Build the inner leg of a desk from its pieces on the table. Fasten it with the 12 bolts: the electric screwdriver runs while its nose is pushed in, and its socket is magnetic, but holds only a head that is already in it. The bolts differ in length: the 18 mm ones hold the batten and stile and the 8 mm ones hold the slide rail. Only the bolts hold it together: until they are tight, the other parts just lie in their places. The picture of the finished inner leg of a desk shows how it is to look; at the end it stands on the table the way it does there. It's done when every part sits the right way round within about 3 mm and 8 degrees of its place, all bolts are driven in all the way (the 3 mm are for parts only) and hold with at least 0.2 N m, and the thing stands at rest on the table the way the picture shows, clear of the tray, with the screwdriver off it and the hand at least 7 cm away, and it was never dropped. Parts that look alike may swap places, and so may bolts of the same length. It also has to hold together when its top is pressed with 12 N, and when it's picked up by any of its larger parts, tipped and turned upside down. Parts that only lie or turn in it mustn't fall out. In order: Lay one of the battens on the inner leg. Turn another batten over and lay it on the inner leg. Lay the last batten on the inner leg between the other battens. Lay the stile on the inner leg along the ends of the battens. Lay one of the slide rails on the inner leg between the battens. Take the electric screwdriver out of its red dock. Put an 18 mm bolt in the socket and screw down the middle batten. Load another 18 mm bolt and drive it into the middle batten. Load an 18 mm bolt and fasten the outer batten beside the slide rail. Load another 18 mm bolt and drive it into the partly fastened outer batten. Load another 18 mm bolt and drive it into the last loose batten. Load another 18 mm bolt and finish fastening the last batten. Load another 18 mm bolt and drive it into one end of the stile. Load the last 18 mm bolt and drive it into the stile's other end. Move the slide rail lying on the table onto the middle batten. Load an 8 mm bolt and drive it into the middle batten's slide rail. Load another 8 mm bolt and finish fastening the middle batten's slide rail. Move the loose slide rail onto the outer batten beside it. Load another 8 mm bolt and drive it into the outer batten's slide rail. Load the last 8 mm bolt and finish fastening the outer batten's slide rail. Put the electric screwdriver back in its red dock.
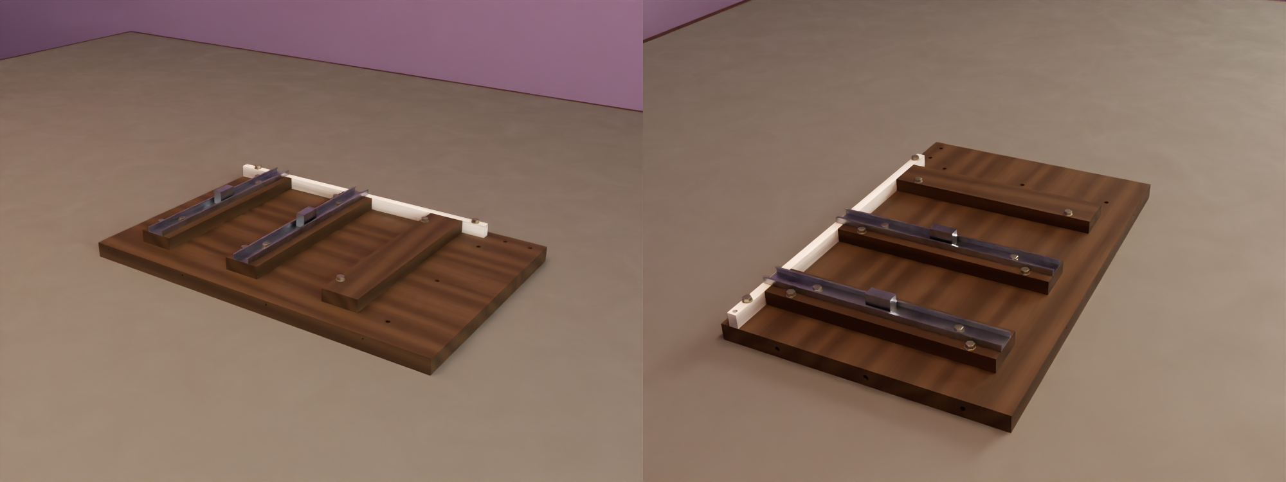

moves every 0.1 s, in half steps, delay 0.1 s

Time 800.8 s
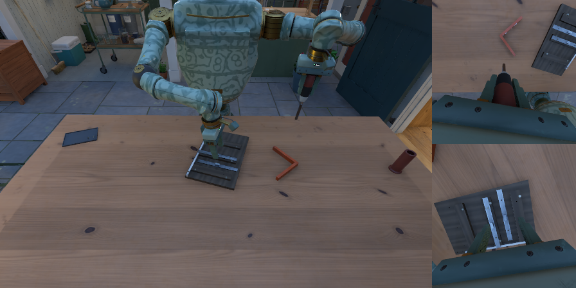C544 R504651394516599496471501404060e435595437 L584603425499600500403499523031e634566475

R496540502503500514500
R496556502506500520464
R496552502505502519500
R494536501503500514500
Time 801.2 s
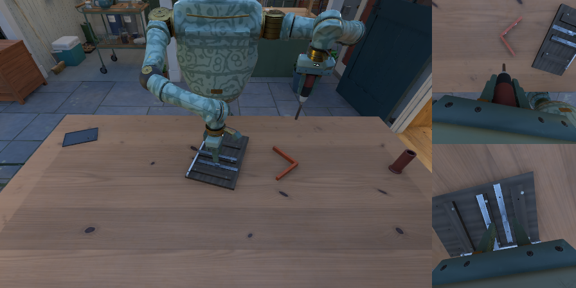C544 R503661395503600499471500404024e443596437 L584603425500600500403500523031e634566475

R494518501500500507500
hold
hold
hold
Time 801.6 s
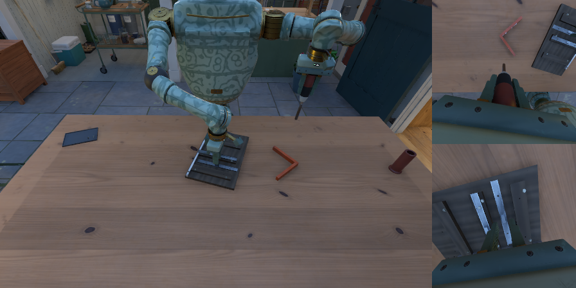C544 R503663395500600500471500404024e445597437 L584603425499600500403499523031e634566475

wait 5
R500506500
R500516500
R502524501
R503526499
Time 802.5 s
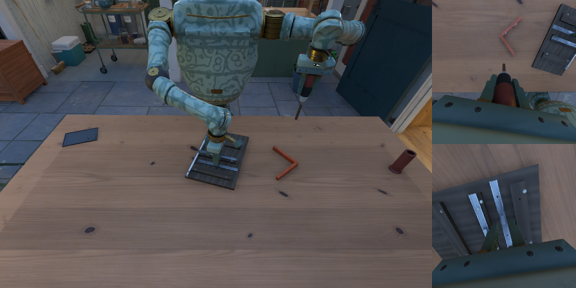C544 R503667395500600500471500404024e446598438 L584603425499600500403499523031e634566475

R503522499
R502512501
R501504503500500500500
hold
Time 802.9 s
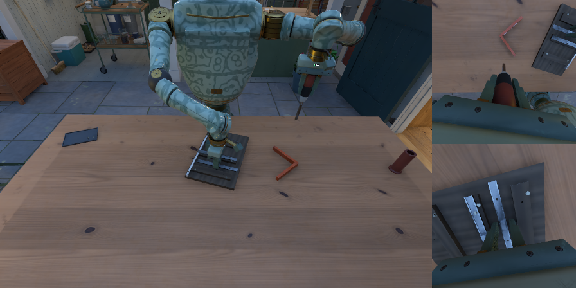C544 R503670395500600500470500404024e448600439 L584603425499600500403499523031e634566475

hold
R499500502500500500476
hold
hold
hold
